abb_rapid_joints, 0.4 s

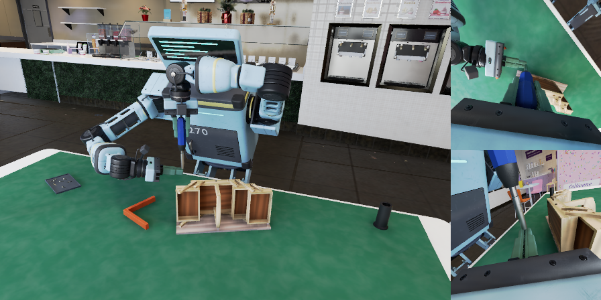R joints 87 39 -71 103 142 -62 98, 388 -9 895, -50 85 -16, 86 50 0, 1. L joints 151 15 -90 106 120 -89 121, 383 -1 1043, 0 0 -100, -50 87 0, 28. Torso joints 346. Base. Camera 1278 437 1386, -89 -27 -38, -31 95 3
T_ROB_R: MoveAbsJ [87.2,38.6,-70.9,102.7,142.2,-61.7,97.6], vmax, fine, tool0;
T_ROB_R: g_MoveTo 1.3;
T_ROB_L: MoveAbsJ [150.8,14.5,-90.2,105.6,119.6,-89.3,120.8], vmax, fine, tool0;
T_ROB_L: g_MoveTo 28.3;
Set_torso [346.5];
Set_base [0.0,0.0,0.0];

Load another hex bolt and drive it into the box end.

T_ROB_R: MoveAbsJ [87.1,38.5,-70.9,102.6,142.2,-61.7,97.5], vmax, fine, tool0;
T_ROB_R: g_MoveTo 9.3;
T_ROB_L: MoveAbsJ [150.8,14.6,-90.1,105.6,119.8,-89.3,120.8], vmax, fine, tool0;
T_ROB_L: g_MoveTo 0.3;
Set_base [-0.1,0.1,0.0];
